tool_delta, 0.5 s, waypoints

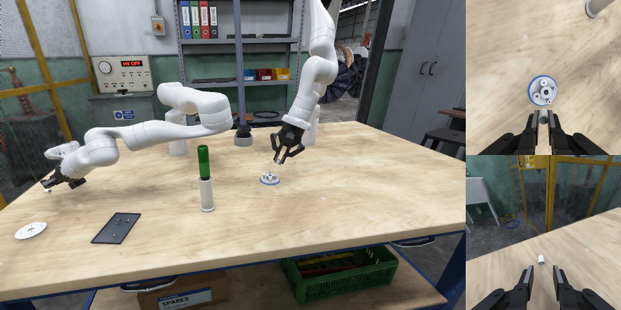R -600 357 629, -81 49 31, 36 0 93, 30. L 164 330 719, -33 94 2, -89 -32 34, 13. Camera 415, -1 40 92, 100 2 0

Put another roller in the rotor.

R500500500500500500499 L497518526491502468487
